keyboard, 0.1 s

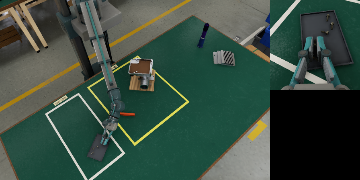R -238 1162 395, -38 47 -79, -90 0 43, 7. Base. Camera 1185, -4 84 55, 100 5 0

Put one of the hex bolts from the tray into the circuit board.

> a1 r6 x7
